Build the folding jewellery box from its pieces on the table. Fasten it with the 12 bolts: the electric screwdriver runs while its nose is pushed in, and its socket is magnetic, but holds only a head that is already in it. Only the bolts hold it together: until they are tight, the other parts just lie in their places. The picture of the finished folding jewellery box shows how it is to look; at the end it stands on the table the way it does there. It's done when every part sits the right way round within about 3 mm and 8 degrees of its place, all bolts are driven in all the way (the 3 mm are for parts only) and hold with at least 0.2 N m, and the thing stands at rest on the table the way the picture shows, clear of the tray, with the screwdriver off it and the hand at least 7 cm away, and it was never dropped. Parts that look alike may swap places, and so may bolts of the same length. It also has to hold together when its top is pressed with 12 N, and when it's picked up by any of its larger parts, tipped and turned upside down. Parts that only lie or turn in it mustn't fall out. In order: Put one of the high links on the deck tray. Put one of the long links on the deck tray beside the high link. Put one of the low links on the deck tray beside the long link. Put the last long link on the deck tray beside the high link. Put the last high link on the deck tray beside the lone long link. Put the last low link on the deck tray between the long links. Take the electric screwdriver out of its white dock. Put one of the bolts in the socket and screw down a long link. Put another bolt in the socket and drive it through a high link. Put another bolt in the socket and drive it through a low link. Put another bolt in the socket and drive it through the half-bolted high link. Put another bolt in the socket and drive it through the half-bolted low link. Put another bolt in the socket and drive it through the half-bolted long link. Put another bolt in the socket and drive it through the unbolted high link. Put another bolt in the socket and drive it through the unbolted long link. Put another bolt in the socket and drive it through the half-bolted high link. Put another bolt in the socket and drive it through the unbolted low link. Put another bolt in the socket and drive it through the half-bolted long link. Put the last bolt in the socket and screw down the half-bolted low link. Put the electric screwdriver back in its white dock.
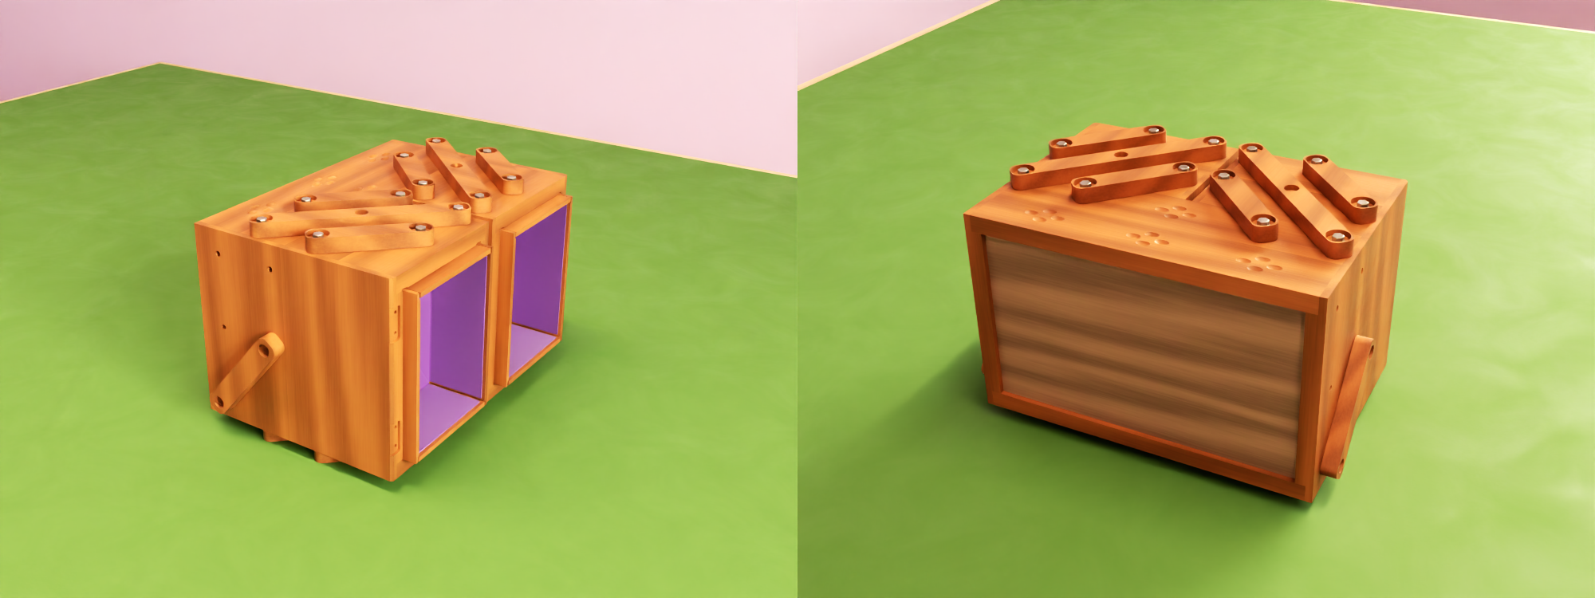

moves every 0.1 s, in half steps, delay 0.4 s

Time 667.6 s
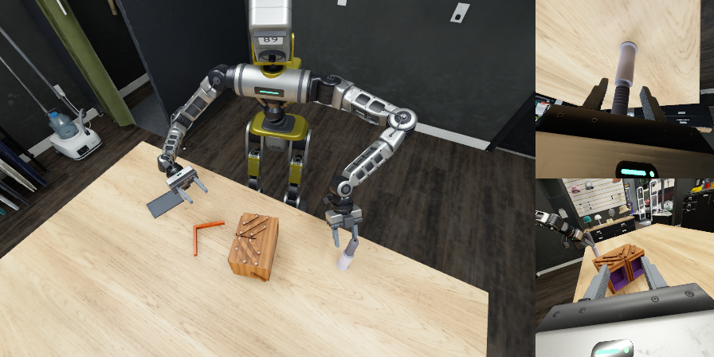C551 R429695389570508429429500429055e391696500 L560718352514583446597499524056e604645421

L501480505
hold
hold
hold
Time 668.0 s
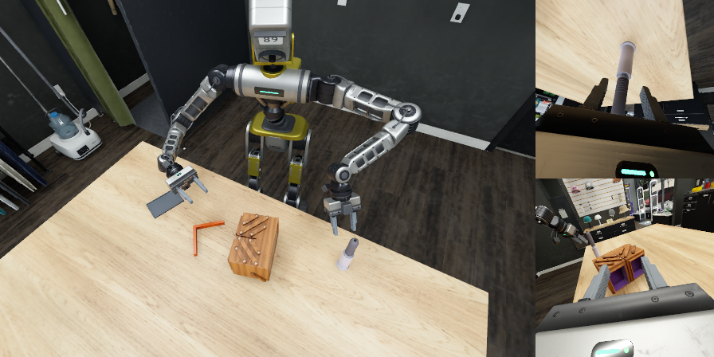C551 R429695389570508429429500429055e391696500 L558709358514583446597499524056e608642425

hold
hold
hold
hold
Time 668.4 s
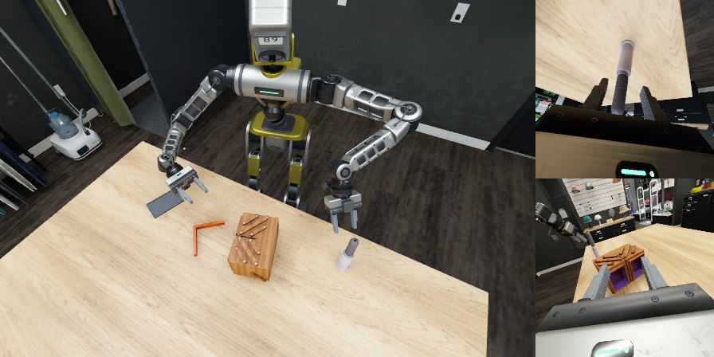C551 R429695389570508429429500429055e391696500 L559707358514583446597499524056e609642426

hold
hold
hold
hold
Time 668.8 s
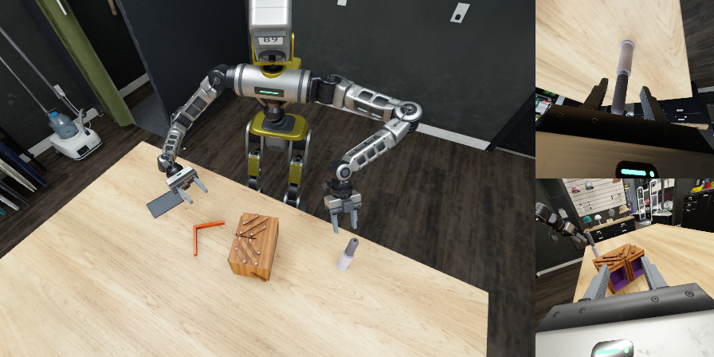C551 R429695389570508429429500429055e391696500 L559707358514583446597499524056e609642426

hold
hold
hold
hold
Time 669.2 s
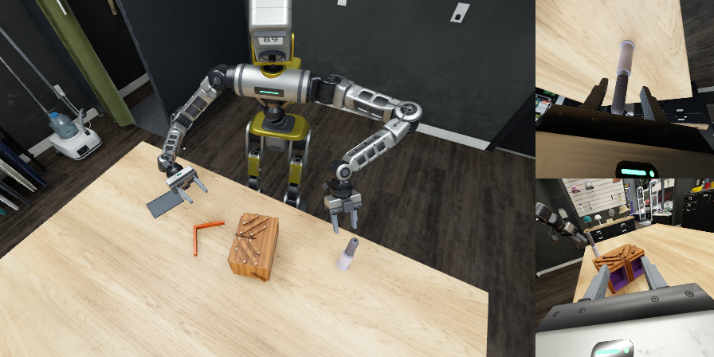C551 R429695389570508429429500429055e391696500 L559707358514583446597499524056e609642426

done
